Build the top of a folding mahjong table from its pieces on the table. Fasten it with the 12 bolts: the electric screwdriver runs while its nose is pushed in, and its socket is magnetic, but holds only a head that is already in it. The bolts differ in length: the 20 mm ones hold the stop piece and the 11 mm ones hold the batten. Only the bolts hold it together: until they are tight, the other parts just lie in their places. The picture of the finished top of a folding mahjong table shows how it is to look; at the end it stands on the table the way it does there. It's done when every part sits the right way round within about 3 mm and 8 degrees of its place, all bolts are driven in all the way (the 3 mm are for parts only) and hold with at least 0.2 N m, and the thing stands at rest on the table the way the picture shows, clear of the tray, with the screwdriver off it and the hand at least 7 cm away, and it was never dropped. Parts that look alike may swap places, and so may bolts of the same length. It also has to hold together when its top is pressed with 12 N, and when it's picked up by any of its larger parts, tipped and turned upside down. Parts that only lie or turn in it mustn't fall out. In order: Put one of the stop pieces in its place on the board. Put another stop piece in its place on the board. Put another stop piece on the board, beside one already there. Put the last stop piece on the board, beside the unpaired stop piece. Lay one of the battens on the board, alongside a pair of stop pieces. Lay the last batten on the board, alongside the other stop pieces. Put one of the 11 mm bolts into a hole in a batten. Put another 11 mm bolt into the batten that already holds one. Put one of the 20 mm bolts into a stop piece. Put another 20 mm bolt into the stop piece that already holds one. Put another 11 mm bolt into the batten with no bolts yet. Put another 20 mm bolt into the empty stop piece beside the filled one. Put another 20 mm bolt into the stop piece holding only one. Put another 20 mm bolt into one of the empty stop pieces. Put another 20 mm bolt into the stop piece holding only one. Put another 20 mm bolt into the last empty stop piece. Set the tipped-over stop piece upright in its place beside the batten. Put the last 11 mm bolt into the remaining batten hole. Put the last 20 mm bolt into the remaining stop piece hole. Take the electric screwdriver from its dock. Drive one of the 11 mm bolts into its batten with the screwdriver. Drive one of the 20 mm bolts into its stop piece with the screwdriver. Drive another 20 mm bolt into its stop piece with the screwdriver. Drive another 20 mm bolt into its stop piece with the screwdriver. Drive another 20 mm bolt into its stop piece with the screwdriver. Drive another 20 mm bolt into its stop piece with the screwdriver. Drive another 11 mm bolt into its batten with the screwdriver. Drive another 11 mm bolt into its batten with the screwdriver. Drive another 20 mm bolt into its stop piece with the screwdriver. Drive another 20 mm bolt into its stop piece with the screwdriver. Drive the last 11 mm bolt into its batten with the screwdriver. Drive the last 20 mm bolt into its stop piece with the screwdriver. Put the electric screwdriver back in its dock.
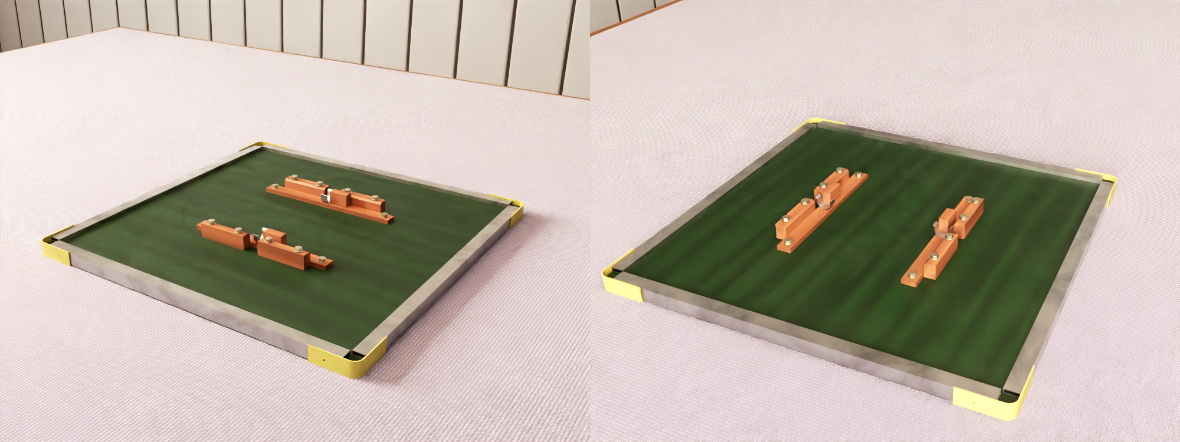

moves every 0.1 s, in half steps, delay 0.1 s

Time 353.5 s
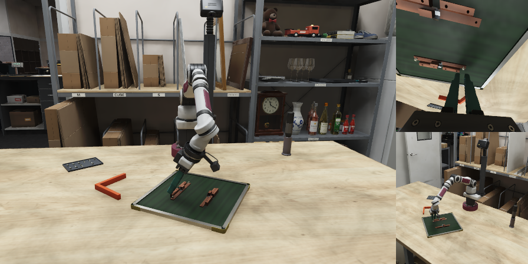C514 R479601451456588518474507404011

R417480541529454480500
R414486544532454481500
R415488548532454483500
R418490551530456483500
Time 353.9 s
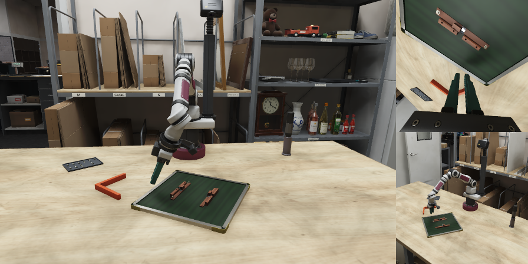C514 R463596460463590522508527404011

R419492553530456482500
R421494552532456481500
R421494552532454481500
R424494555530454482500
